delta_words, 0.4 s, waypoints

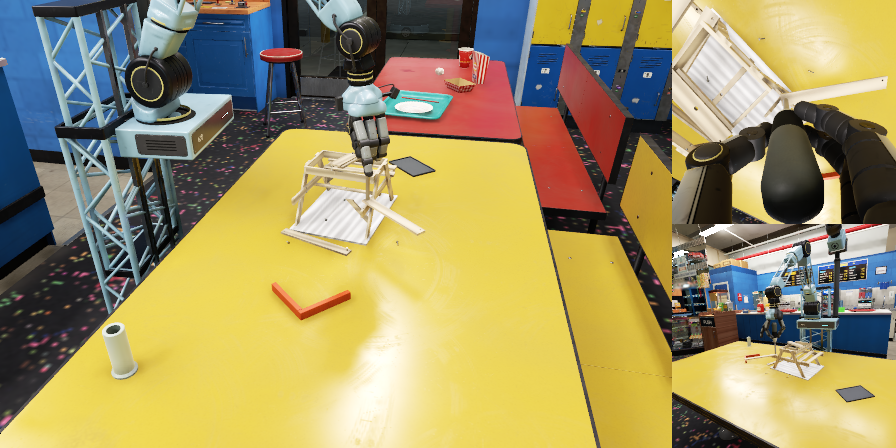R 64 486 1221, 6 100 0, 37 -2 -93, 24, tips 0 -21 175, 30 20 177, 0 27 177, -30 95 176. Base. Camera 729, 0 49 87, 100 1 0

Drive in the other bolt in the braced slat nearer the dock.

R up 1 near 4 ccw 16 close 15t500524490i500481492m500478492 B500500500
